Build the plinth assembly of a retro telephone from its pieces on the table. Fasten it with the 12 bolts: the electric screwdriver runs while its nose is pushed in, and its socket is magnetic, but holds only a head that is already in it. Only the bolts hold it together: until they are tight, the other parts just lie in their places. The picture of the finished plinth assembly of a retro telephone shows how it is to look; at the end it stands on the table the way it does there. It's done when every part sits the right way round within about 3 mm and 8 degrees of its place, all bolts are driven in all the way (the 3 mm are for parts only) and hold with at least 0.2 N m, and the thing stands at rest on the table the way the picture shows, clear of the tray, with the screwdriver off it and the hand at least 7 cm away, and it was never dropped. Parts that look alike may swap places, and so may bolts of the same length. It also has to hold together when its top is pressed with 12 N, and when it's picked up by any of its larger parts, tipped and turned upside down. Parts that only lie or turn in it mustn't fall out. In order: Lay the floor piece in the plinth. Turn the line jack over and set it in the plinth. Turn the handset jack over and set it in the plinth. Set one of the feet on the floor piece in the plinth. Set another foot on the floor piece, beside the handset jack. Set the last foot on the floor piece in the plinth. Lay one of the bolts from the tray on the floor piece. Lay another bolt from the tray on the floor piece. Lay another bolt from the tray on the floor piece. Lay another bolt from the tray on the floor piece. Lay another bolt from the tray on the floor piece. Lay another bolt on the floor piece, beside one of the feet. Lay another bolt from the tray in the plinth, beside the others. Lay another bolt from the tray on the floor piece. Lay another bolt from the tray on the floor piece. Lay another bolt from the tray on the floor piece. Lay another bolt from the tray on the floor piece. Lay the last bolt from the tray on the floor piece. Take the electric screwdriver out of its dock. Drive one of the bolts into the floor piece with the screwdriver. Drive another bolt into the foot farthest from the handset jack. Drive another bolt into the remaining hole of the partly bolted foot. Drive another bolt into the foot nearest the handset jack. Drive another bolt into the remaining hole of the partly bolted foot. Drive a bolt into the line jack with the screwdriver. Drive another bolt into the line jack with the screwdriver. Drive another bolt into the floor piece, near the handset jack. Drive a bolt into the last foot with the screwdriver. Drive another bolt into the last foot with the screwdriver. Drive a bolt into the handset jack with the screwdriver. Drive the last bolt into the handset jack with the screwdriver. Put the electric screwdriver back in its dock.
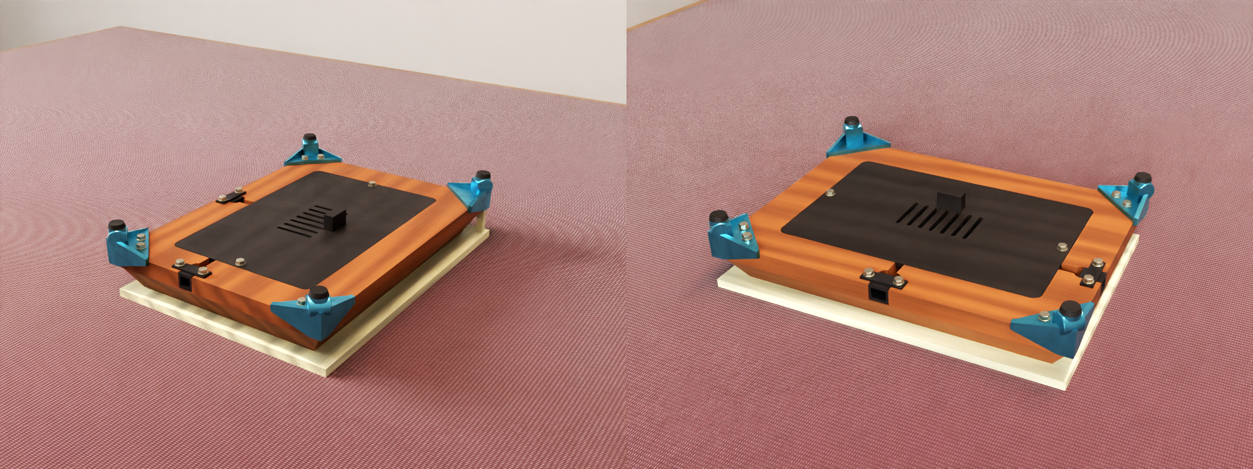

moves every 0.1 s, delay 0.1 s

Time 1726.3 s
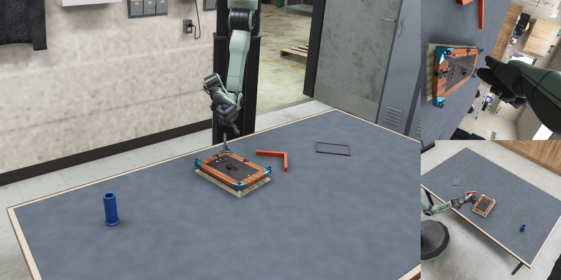C525 R511656618461536415591503459000t579615594i528540590m507536573r485536566e531674744

Ri501501491
R500505500
hold
hold
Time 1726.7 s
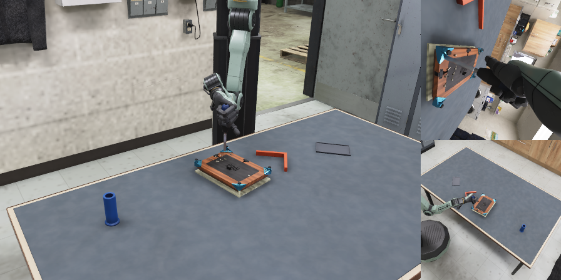C525 R511656618461536415591503459000t579615594i528540590m507536573r485536566e531674744

Rr499504495
hold
R500505499
Rr500504495
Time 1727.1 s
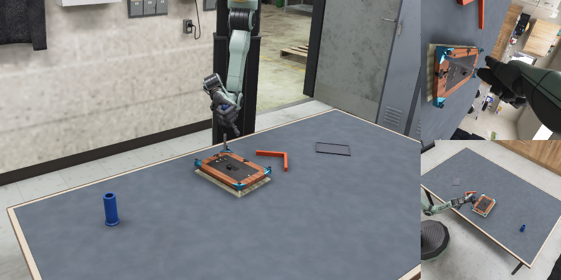C525 R511656618461536415591503459000t580615594i528540590m507536573r485535566e531674744

R500504500
hold
R501504501
hold
